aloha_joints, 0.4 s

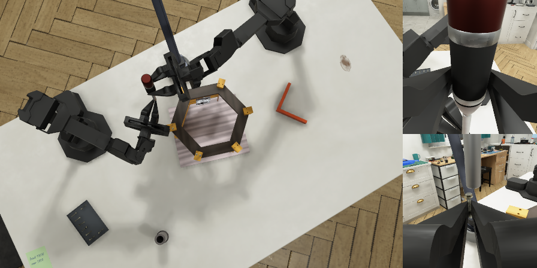R joints 35 -6 123 77 96 60, 155 -163 264, -72 68 -15, 69 73 1, 2. L joints 73 21 55 42 40 137, 156 -158 402, -17 -94 -28, -98 18 0, 30. Camera 515 -192 1414, -16 10 -98, 50 87 0
[1.279, 0.368, 0.958, 0.741, 0.702, 2.392, 0.45, 0.610, -0.104, 2.152, 1.342, 1.681, 1.056, 0.03]

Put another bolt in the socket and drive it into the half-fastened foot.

[1.288, 0.354, 1.000, 0.754, 0.677, 2.370, 0.38, 0.610, -0.104, 2.152, 1.342, 1.681, 1.055, 0.00]
